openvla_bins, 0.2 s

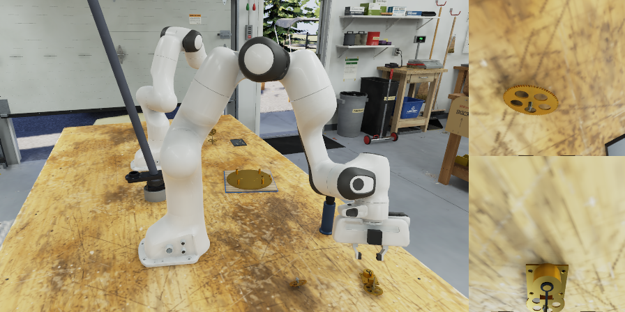R 378 279 915, -3 100 3, 99 3 -11, 44. L -150 -213 2089, 29 89 34, 95 -25 -15, 18. Camera 654, 0 -93 -37

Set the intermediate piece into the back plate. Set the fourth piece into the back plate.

129 128 128 128 128 128 140 126 135 135 128 126 126 56
